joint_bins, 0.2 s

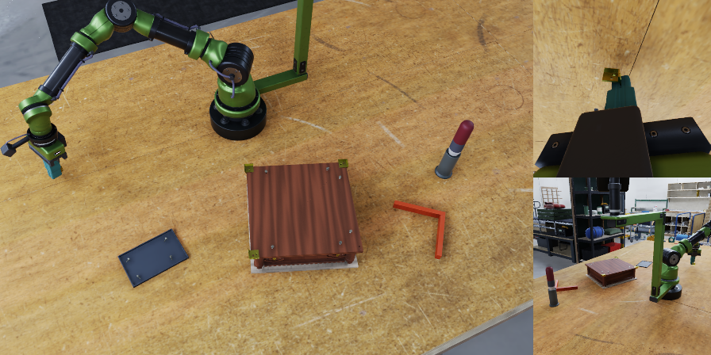R joints -56 -61 -122 81 -73 69 167, 7 -538 34, 7 -14 -99, 90 43 0, 0. Camera 943 -341 1097, -53 24 -81, 41 91 1

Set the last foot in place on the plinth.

129 130 131 125 130 136 103 110
